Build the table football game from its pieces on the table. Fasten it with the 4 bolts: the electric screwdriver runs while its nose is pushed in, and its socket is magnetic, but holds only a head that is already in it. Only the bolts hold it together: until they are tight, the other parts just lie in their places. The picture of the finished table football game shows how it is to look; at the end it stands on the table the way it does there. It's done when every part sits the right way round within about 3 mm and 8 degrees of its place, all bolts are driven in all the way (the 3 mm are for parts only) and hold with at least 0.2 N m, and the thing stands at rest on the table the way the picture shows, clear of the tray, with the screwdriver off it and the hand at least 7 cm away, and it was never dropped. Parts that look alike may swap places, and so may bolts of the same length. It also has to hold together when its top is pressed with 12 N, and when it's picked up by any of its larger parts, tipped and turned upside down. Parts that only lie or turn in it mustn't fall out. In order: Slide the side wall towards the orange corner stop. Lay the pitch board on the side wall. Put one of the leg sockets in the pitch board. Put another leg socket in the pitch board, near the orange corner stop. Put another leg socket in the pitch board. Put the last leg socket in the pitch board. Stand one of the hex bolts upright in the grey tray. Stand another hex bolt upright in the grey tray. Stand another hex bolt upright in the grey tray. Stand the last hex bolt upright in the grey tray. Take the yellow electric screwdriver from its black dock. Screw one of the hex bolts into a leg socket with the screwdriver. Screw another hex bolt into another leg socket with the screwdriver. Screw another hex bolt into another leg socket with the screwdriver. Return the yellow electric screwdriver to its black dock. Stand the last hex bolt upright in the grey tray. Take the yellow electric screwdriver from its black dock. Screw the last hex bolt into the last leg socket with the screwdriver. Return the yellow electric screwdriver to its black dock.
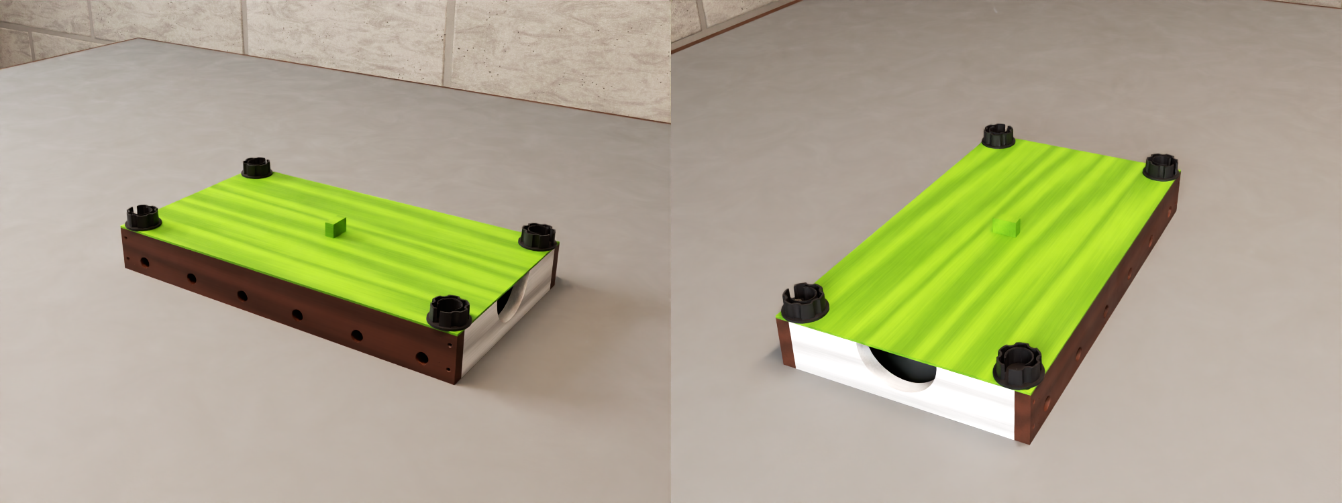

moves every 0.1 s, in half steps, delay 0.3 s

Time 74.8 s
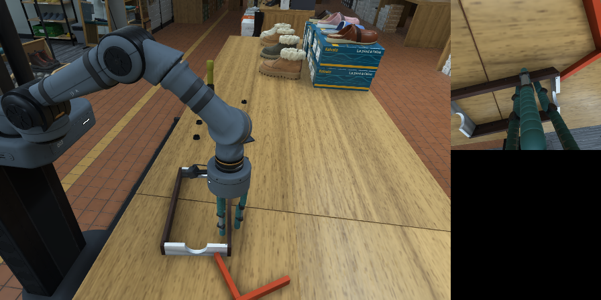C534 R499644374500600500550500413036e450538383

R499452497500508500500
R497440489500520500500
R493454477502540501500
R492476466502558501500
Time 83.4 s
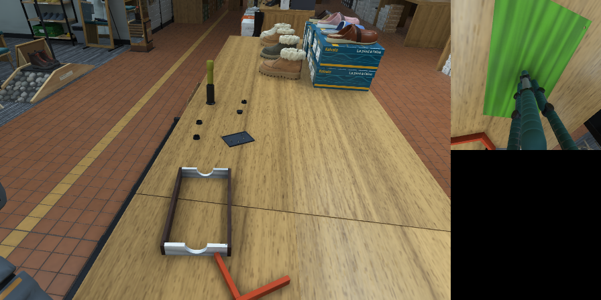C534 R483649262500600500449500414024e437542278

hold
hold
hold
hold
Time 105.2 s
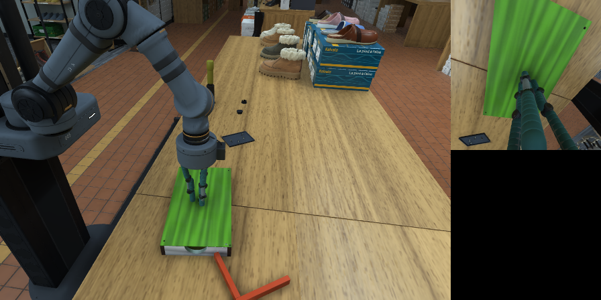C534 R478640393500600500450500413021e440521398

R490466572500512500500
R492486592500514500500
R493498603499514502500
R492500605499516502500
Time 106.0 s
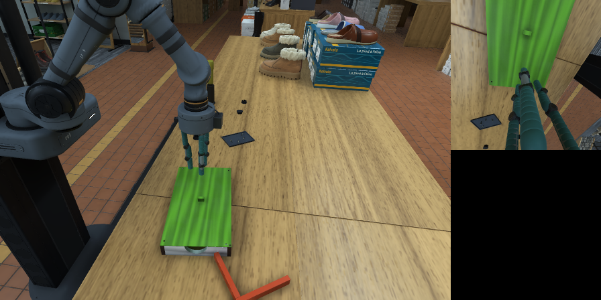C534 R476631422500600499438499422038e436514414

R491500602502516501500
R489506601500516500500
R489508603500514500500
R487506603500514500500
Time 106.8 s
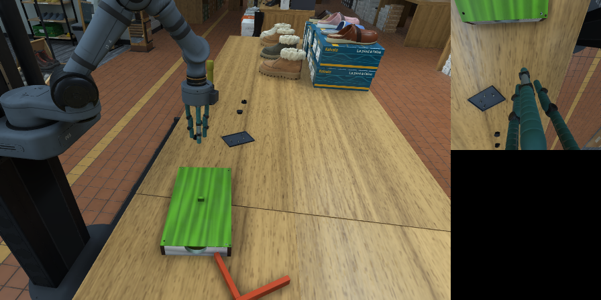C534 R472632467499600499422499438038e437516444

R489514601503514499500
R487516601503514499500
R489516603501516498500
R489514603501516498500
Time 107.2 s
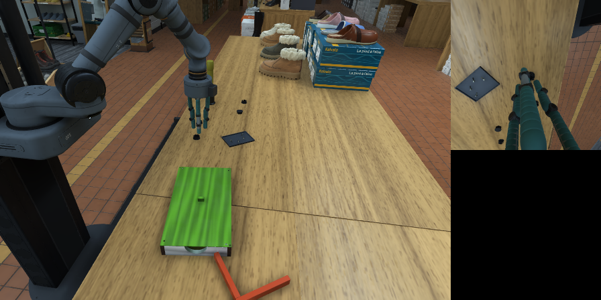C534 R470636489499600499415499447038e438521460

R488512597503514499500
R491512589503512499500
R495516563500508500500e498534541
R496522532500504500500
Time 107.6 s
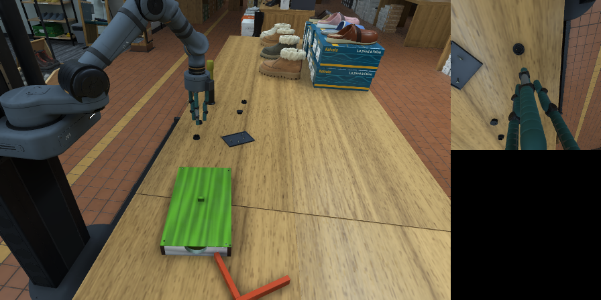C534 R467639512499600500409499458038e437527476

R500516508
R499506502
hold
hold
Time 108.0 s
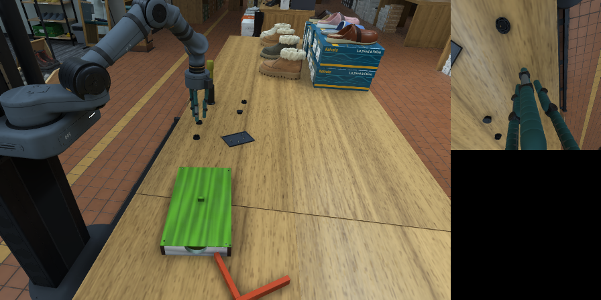C534 R466643523499600499407499463038e436534486

hold
hold
hold
hold
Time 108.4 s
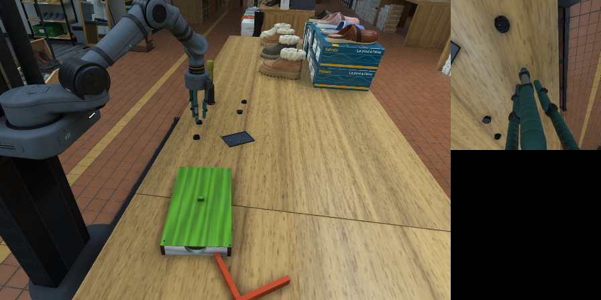C534 R466643523499600500407499463038e436535486

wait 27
R502506501
R502516501
R502522501
R504522501
R502514501
R500506500
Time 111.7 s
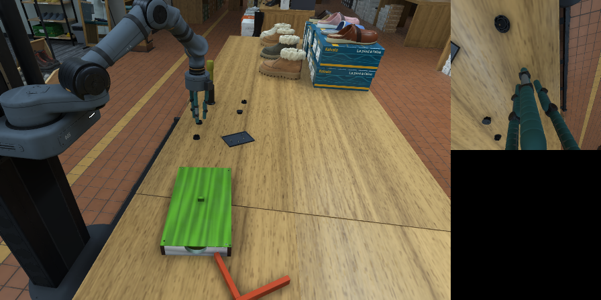C534 R466645523499600500407499463038e437536486

hold
hold
R500500500498500499462
hold
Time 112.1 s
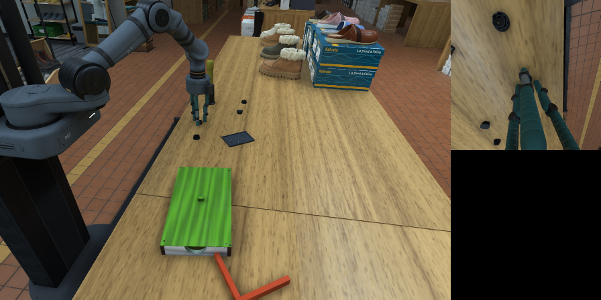C534 R467648523499600500407499463038e438538487

R500500500
hold
hold
hold
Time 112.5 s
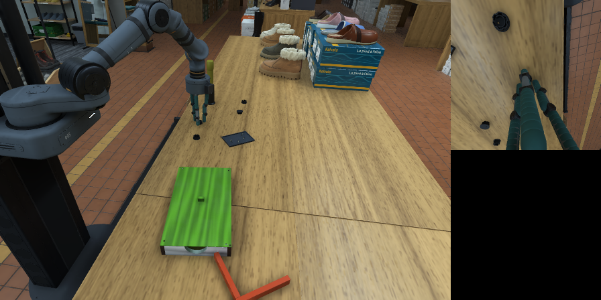C534 R467648523500600499407499462026e437538488

hold
hold
hold
hold
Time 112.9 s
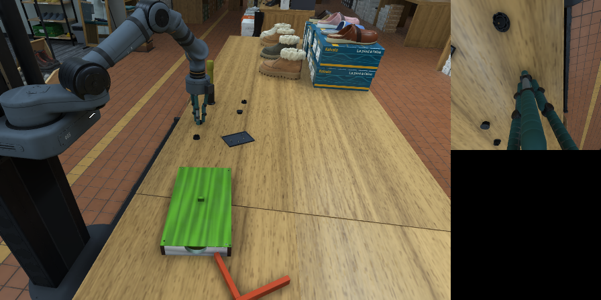C534 R467648523500600499407499463023e437538488

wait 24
R500494500
R502482501
R501468490500502500500
R498454468500504500500
R498452441500508500500
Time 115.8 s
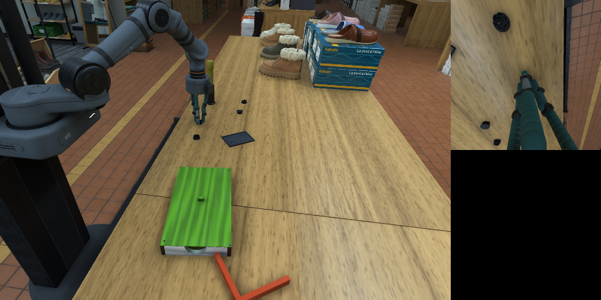C534 R467648523500600499407499463023e437537488

R502466415500510500500
R503482398499512502500
R500486393499512502500
R498486393499512502500
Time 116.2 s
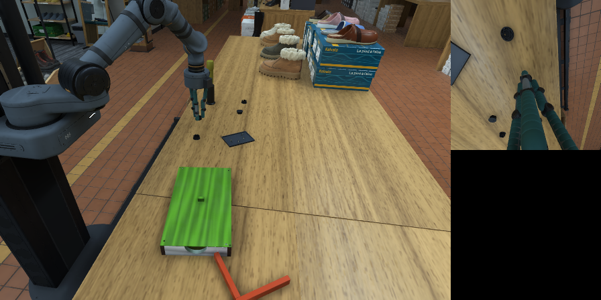C534 R467639517501600500406500466023e436529481

R496488398499512502500
R498488399497512501500
R499486395497512501500
R501484391497512501500
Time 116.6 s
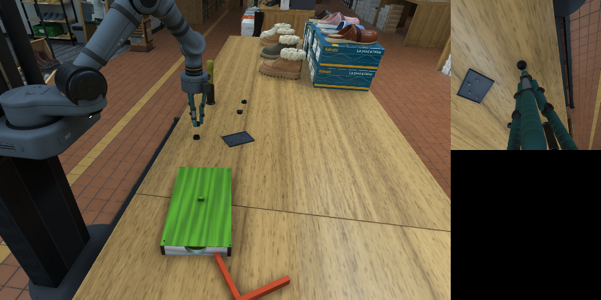C534 R467635494500600500403501474023e435520464

R503484390499512502500
R509484396499512502500
R518488401497510501500
R522494402497512501500
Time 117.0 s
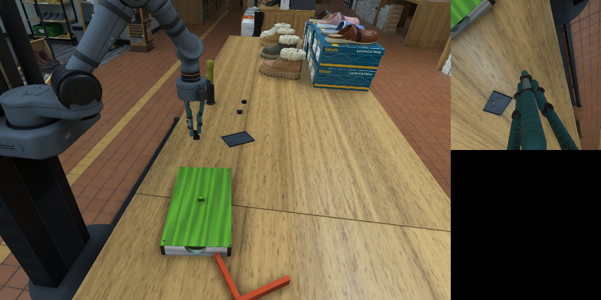C534 R467632471500600500402500483023e434514449

R518498401500512500500
R513498399500512500500
R506498399498510499500
R502500400498510499500
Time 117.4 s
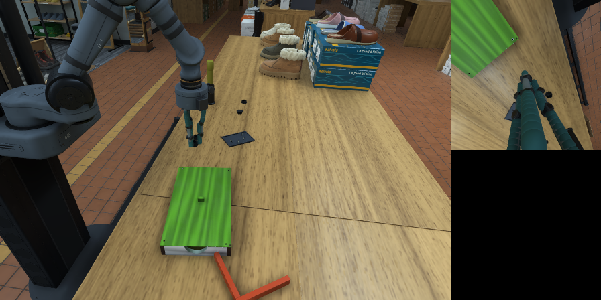C534 R470630450499600500400499491023e434512434

R497504396498512499500
R494504393498512499500
R489502394498510499500
R484498397497510501500e480502435
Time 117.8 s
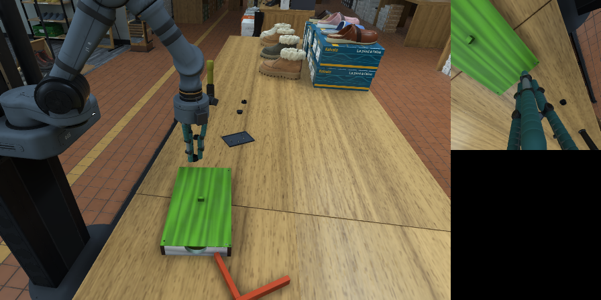C534 R471629428499600500400499499023e434511420

R479498401497512501500
R475498400500512500500
R479498399500512500500
R482498396500512500500
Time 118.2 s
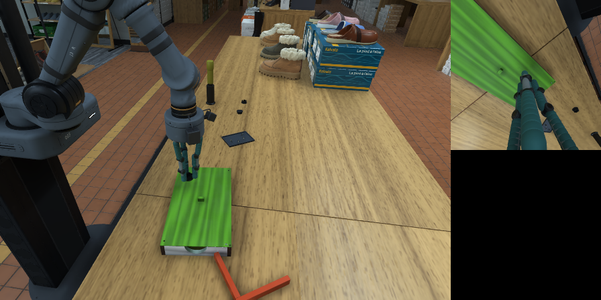C534 R469630405499600499400500507023e431511406

R486500397498512499500
R489502400498512499500
R491502403498512499500
R491508415498510499500
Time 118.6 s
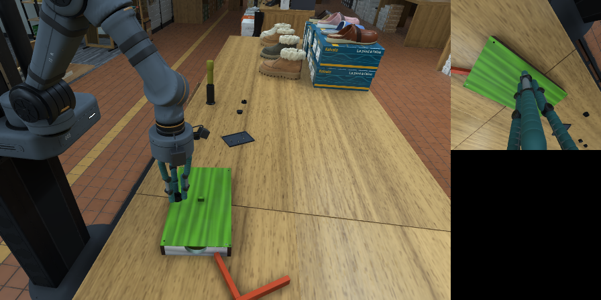C534 R465629383499600500401499516023e427512393

R494518439498506499500
R496526465498504499500
R500528485
R501522496
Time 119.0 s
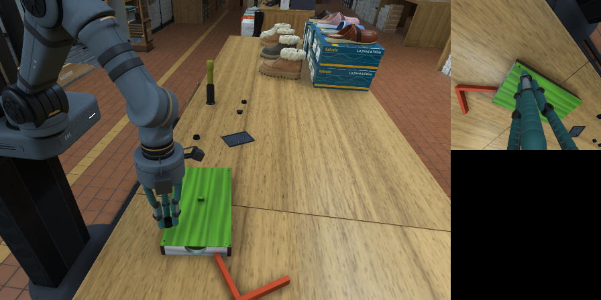C534 R462630363499600500403500525023e425515381

R500510500
R499502502500500500500
hold
R500500500
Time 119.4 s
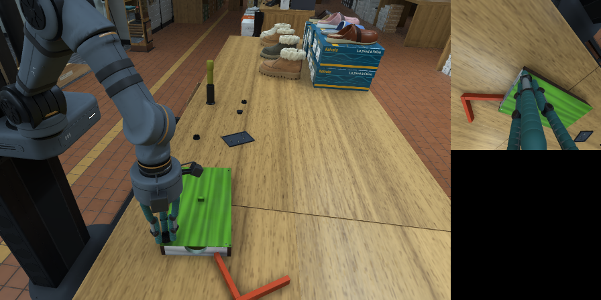C534 R462636358499600499404500527023e427518377

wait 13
R500502500
R499508502
R499512502502500501500
R499512502
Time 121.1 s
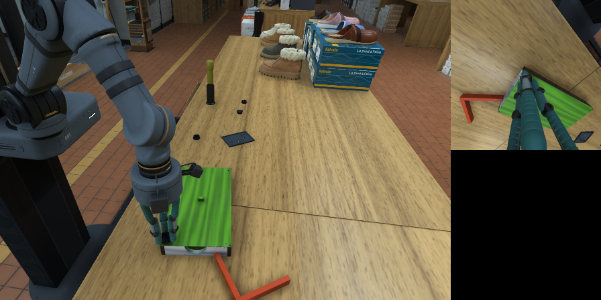C534 R462636358499600499404500527023e427518377

R500508500
R498506499
hold
hold
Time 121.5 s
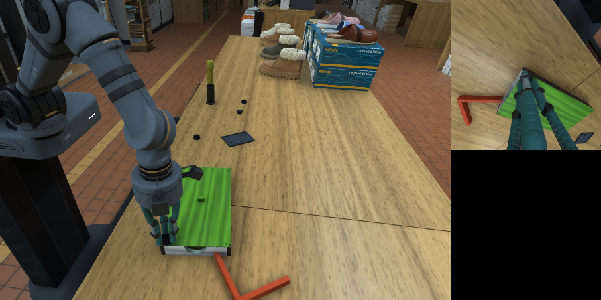C534 R462638358499600500404499526023e428519376

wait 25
R500504500500500500515
R500504500500500500512
hold
hold
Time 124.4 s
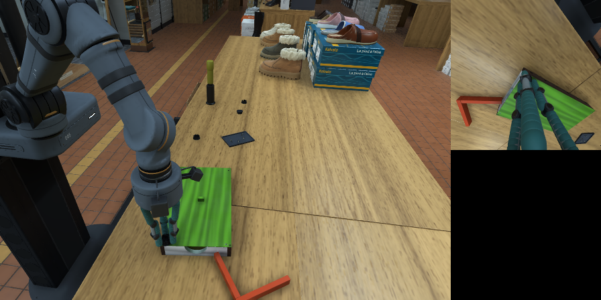C534 R461639358499600500404499527023e428519376

R499498502
R499488502
R501476504500498500503
R503466524500496500500
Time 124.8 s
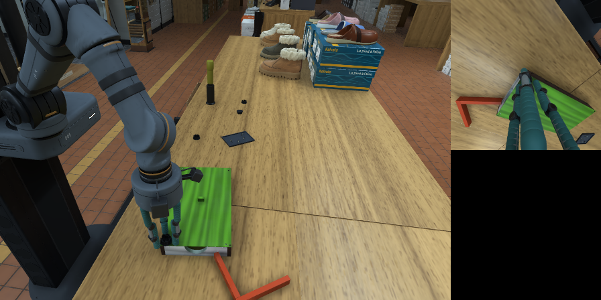C534 R461639358499600500404499527035e429520376

R506462548500492500500
R510474574499486502500
R515492593499482502500
R516500597500480500500
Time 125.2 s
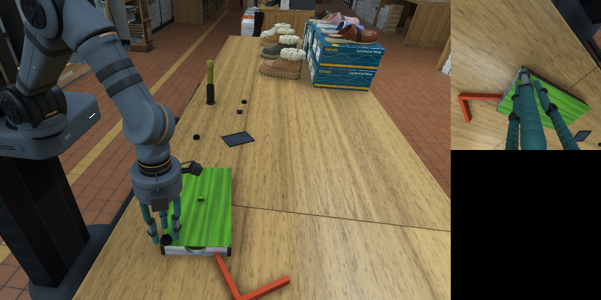C534 R462634360500600500403500525038e426517378

R516500595500480500500
R516498595502482501500
R515500599502482501500
R519500600502482501500
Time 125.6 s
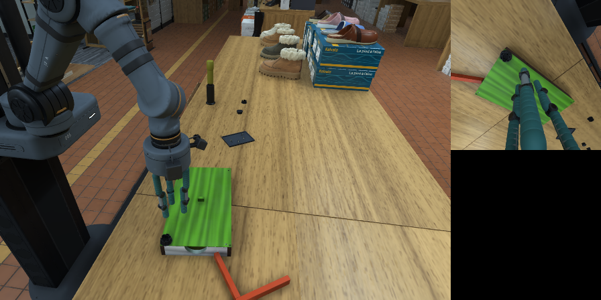C534 R464631378499600499401500513038e427513390

R523498600500482500500
R521500599500482500500e514506555
R515502599502482501500
R509502597502482501500
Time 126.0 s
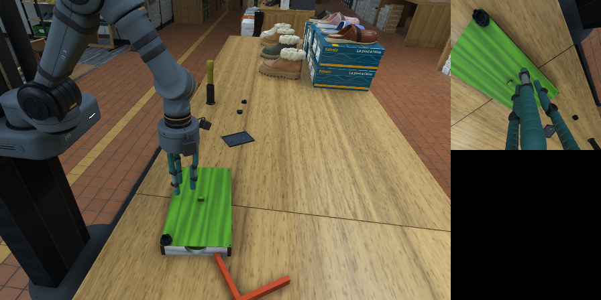C534 R468631399499600499400499499038e431512403

R507500599502484501500
R499500602500484500500
R493500603501482498500
R491500604503482499500
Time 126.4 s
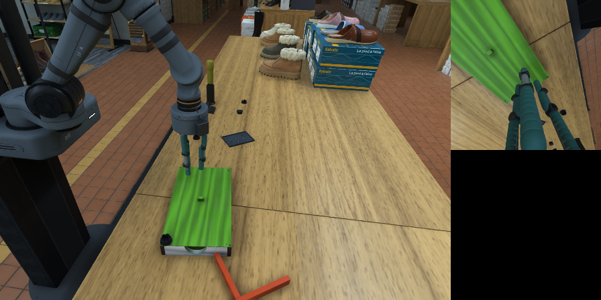C534 R472631421499600499401499486038e434513416

R491502604502482501500
R489508603500482500500
R487514603500482500500
R490518599502482501500
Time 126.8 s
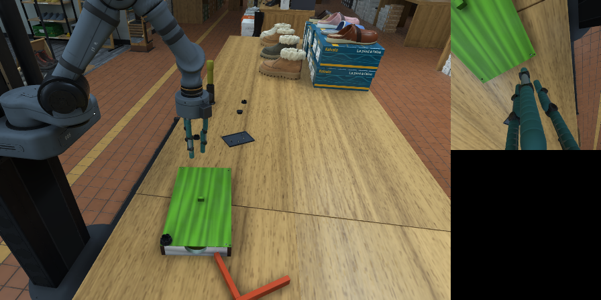C534 R471631443500600499404499473038e435513430

R495522597502482501500
R499524596502482501500
R501526599502482501500
R499524590503484499500
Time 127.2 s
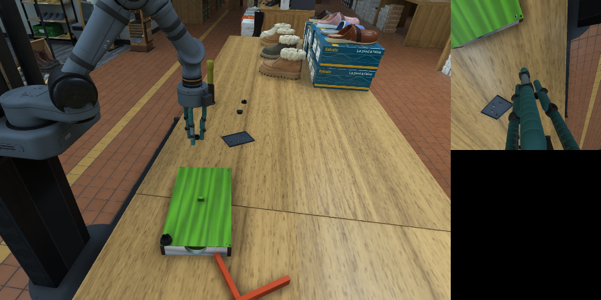C534 R468634465499600499408499461038e436516445

R498524575501486498500
R498522547501490498500
R497522522
R498516506
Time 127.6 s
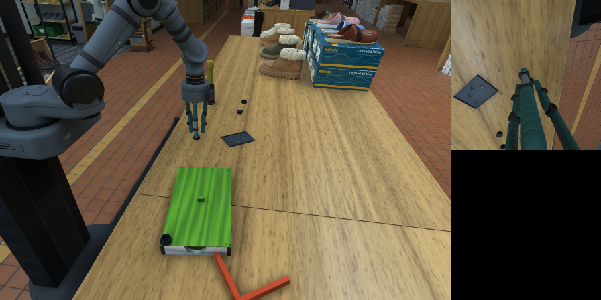C534 R468639486499600499414498449038e438522460

hold
hold
hold
hold
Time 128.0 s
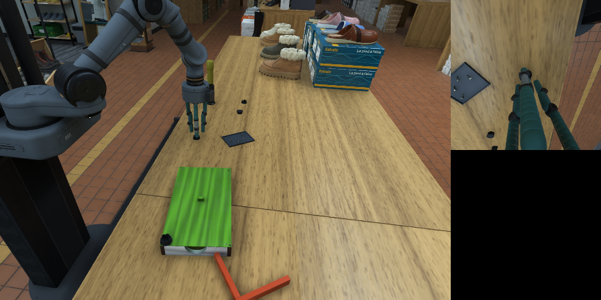C534 R467644492499600498416499445038e439526466

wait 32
R501502498
R497508497502500501500
R495516496
R497520497503500499500
